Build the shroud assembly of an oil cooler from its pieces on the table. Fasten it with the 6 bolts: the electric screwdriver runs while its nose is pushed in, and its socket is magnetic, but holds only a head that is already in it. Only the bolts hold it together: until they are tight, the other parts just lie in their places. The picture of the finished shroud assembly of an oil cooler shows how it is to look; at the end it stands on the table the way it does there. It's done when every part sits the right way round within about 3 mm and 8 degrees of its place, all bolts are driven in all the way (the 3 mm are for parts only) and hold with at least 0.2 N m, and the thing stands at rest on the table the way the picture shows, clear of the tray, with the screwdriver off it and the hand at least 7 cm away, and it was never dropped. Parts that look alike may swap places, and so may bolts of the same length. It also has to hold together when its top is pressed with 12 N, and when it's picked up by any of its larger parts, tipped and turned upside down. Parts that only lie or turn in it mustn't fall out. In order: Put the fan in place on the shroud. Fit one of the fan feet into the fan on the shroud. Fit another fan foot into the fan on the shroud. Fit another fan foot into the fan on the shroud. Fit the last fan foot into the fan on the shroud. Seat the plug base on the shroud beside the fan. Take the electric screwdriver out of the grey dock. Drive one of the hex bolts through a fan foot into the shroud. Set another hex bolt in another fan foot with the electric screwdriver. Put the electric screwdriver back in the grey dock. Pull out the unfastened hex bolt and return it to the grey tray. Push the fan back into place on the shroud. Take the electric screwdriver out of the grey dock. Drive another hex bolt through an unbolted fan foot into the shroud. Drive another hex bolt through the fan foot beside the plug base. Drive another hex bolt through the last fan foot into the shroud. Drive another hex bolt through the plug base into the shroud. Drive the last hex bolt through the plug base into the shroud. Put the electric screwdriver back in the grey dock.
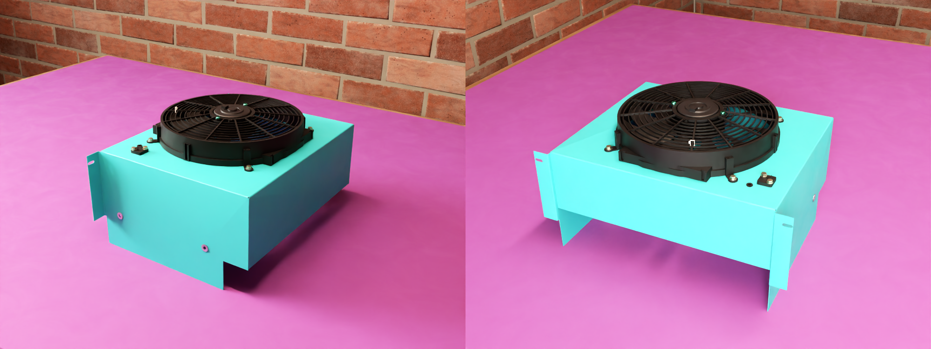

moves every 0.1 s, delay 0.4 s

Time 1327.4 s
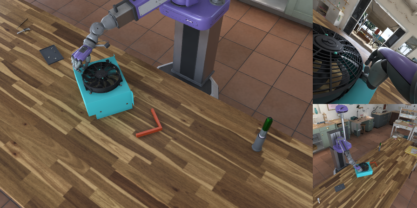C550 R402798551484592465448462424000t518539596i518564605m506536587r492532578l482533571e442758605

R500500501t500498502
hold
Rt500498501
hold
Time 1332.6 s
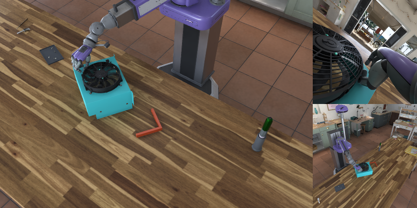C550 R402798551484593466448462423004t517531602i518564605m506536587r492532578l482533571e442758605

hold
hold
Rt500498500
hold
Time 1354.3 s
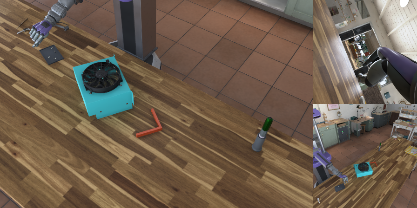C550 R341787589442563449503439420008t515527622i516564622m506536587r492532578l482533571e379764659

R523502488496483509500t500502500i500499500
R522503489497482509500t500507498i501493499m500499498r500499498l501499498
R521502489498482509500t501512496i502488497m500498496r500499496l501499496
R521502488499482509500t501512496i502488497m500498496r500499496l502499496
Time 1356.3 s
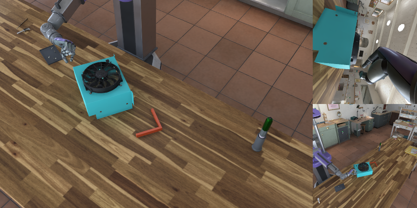C550 R388789563517536408594467504000t515534622i516561622m506536587r492532578l482532571e363770626

R511501492503482508500
R511500493503482508500
R510501494503482508500
R509501494503482508500
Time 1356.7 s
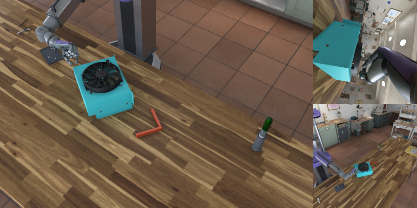C550 R394789559535542416593478528000t515534622i516561622m506536587r492532578l482532571e361766612

R507501495503482508500
R506502496503483508500
R504502497503486507500
R503501498502489505500
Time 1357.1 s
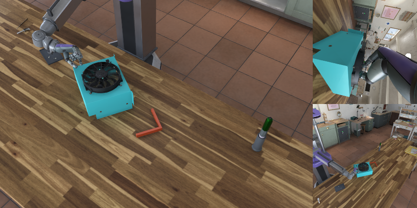C550 R399791556550550430585487551000t515534622i516561622m506536587r492532578l482532571e361762597

R502500499501494503500
hold
hold
hold
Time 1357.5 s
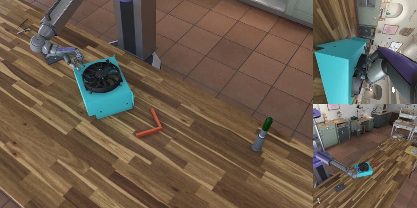C550 R402792555559559444573493568000t515534622i516561622m506536587r492532578l482532571e363759585

hold
hold
hold
hold
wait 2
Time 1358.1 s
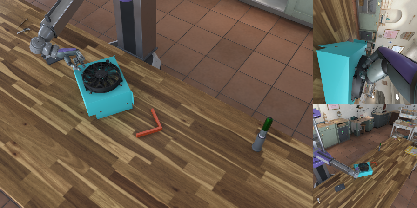C550 R402793555559560447570493571000t515534622i516561622m506536587r492532578l482532571e363758584

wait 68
Rt500493500i499506501
Ri499507501
hold
hold
hold
hold
Rt500504500i500496500
Rt501506500i501494499
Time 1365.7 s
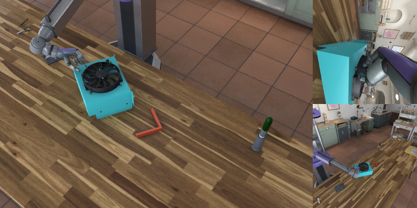C550 R402793555559560447570493571009t514528622i515568623m506536587r492532578l482532571e363758584

hold
Rt500501500i500499500
Rt500504498i500497499m500499498r500499498l501500499
Rt501508497i501492499m500498496r500499496l501499496
Rt501509497i501491498m500498496r500499496l502499496
Rm500498496r500499496l502499496
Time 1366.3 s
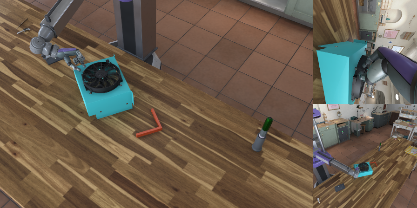C550 R402793555559560447570493571002t515533622i516562622m506536587r492532578l482532571e363758584

Rt499495502i499506501m500501503r500500503l500501503
Rt499493503m500501503r499501503
hold
Rm500501502r500500501
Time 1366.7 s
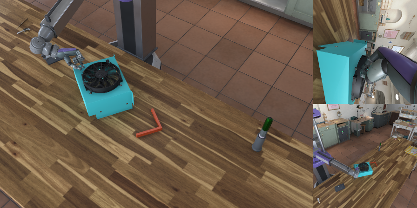C550 R402793555559560447570493571000t516541619i517554621m506534583r492531574l483531566e363758584

Rl500500501
Rm500501501
hold
hold
hold
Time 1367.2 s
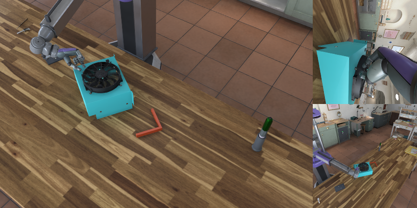C550 R402793555559560447570493571000t515534622i516562622m506536587r492531578l482532570e363758584

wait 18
R501501501
R503505499
R503506498
R502505499
R501503500
R501502501
R500502501
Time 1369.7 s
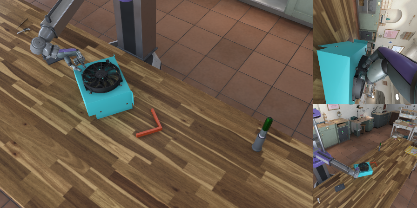C550 R403794554559560447570493571000t515534622i516562622m506536587r492531578l482532570e364760583

R500502502
hold
hold
R499499501
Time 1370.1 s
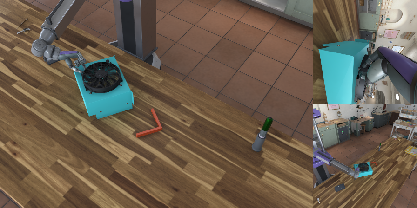C550 R403796554559560447570493571000t515534622i516562622m506536587r492531578l482532570e364762583

hold
hold
hold
hold
hold
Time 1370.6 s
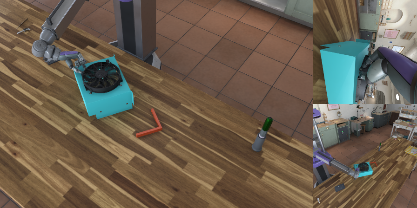C550 R403797554559560447570493571000t515534622i516562622m506536587r492531578l482532570e364762583

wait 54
R500499501
R499500501
R499501501
hold
hold
Rt501500500
hold
hold
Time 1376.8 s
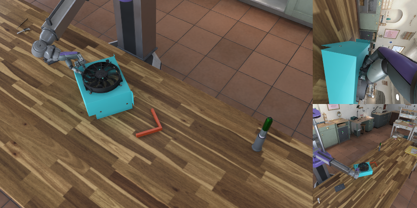C550 R403798554559560447570493571000t514534622i516562622m506536587r492531578l482532570e364763583

Ri500499500
Rt502500500
hold
hold
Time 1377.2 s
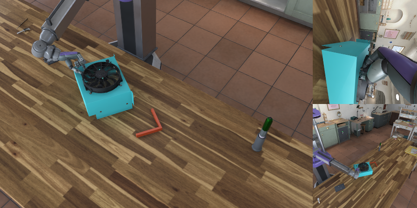C550 R403798554559560447570493571000t514534622i516562622m506536587r492531578l482532570e364763583

hold
hold
hold
Rt503500500
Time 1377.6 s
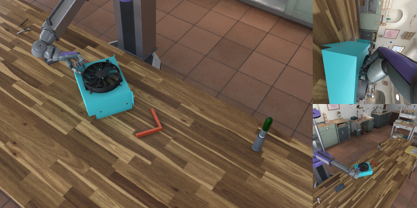C550 R403798554559560447570493571000t514534622i516561622m506536587r492531578l482532570e364763583

Rt503500501
hold
hold
Rt503500500
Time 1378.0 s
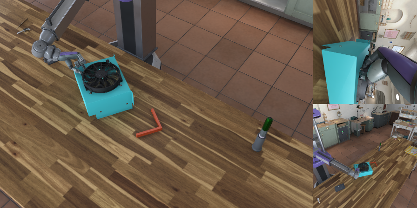C550 R403798554559560447570494571000t514534622i516561622m506536587r492531578l482532570e364763583

hold
hold
hold
Rt504500500
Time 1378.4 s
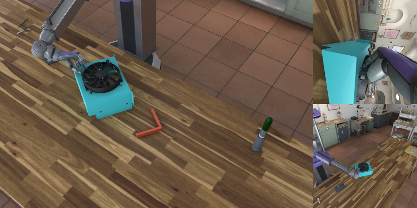C550 R403797554559560446570494571000t514534622i516561622m506536587r492531578l482532570e364763583

hold
hold
hold
hold
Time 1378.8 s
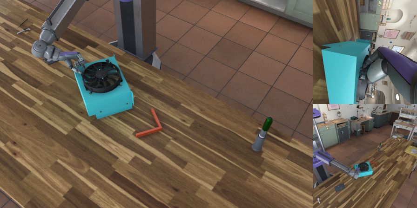C550 R403797554559560446570494571000t514534622i516561622m506536587r492531578l482532570e364763583

hold
hold
hold
hold
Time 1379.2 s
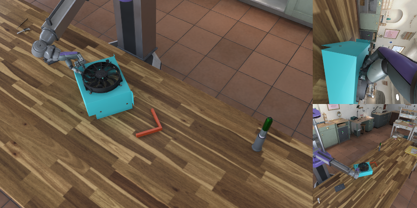C550 R403797554559560446570494571000t515534622i516561622m506536587r492531578l482532570e364763583

hold
Rt504500500
hold
hold
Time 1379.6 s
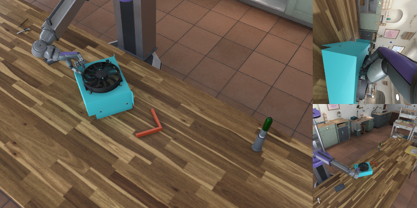C550 R403797554559560446570494571000t515534622i516561622m506536587r492531578l482532570e364763583

R500500502
hold
hold
R500500501
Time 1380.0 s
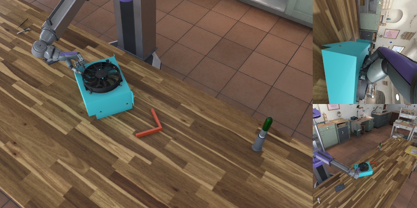C550 R403797554559560446570494571000t515534622i516561622m506536587r492531578l482532570e364763583

Rt505501500
hold
hold
hold
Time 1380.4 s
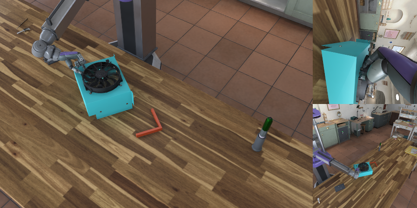C550 R403797554559560446570494571000t515534622i516561622m506536587r492531578l482532570e364763583

hold
hold
hold
hold
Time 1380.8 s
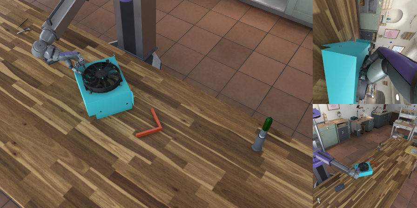C550 R403797554559560446570494571000t515534622i516561622m506536587r492531578l482532570e364763583

hold
hold
hold
Rt506501500
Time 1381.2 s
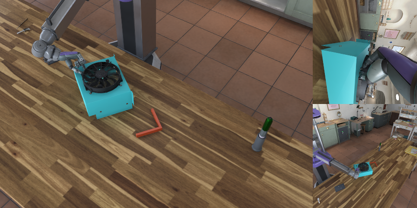C550 R403797554559560446570494571000t515534622i516561622m506536587r492531578l482532570e364763583

hold
hold
hold
Rt506502500
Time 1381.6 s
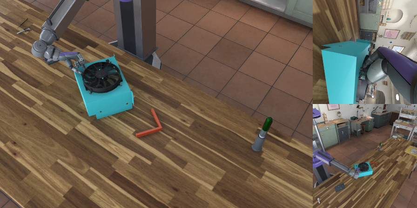C550 R403797554559560446570494571000t515534622i516561622m506536587r492531578l482532570e364763583

hold
hold
hold
Rt502504500
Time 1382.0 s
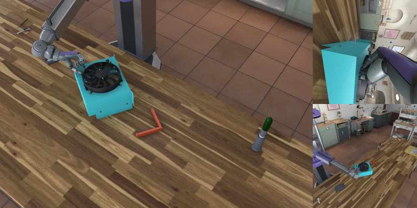C550 R403797554559560446570494571000t515534622i516561622m506536587r492531578l482532570e364763583

Rt500506500i500498500
hold
Rt501506500i500497500
Rt502506499i501496499
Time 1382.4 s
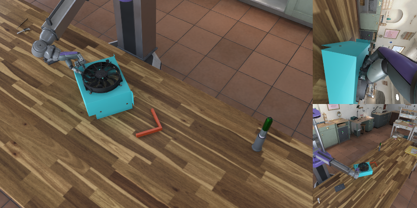C550 R403797554559560446570494571000t515534622i516561622m506536587r492531578l482532570e364763583

Rt502501499i501496499
hold
Rt502506498i500499500r500500499
Rt502511497i500496499m500498497r500499497l500500498
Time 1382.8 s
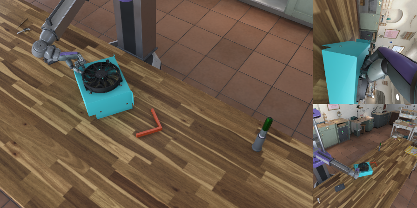C550 R403798554559560446570494571000t513538623i516558622m506537587r492531578l482532570e364763583

Rt503512496i501494498m500498496r500499496l501499496
Ri501493498m500498496r500499496
Rt502512496i501493498m500498496r500499496l502499496
Rm500498496r500499496l501500496
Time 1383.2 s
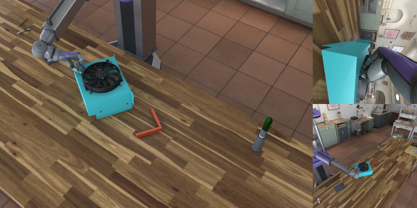C550 R403798554559560447570493571000t513538622i517557621m506537587r492531578l482532570e364763583

Rm501498496r500499496l501500496
Rt503511496m501498496r500499496l501499496
Rr500499496l501500496
Rm500498496r500499496
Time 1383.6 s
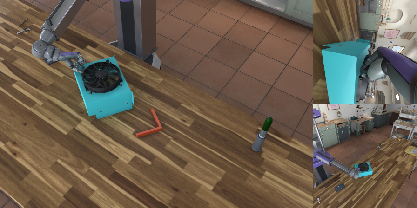C550 R403798554559560447570493571000t513539622i517556621m506536584r492530574l483531565e364763583

Rr500499496l500500498
Rm500498496r500500496l500500498
Rm500498496
Rm500499496r500500497
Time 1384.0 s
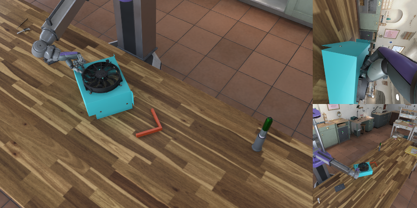C550 R403798554559560447570493571000t514539622i517555621m507536584r492529569l484531559e364763583

Rm500499496r500500497
Rm500499496
Rm501499496r500501498
Rm501499496
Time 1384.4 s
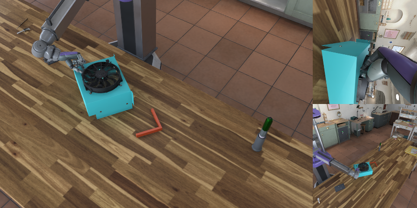C550 R403798554559560447570493571000t514539622i517555621m506535582r492528566l484531557e364763583

Rm500499496
Rm500499496
Rm500499496
Rm500499496
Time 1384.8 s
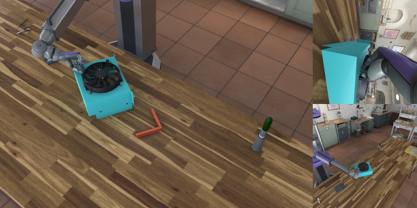C550 R403798554559560447570493571000t513540622i517555621m507535578r492528564l484531556e364763583

Ri501493498m500499496
Rt504509497
Rt505509497
hold
